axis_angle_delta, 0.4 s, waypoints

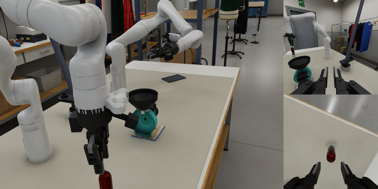R 513 -509 243, 0 1 -100, 38 -93 -1, 50. L 334 241 290, -50 -86 -12, -86 51 0, 14. Camera 821 -890 605, -41 82 -39, 90 42 -6

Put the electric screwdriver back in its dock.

done
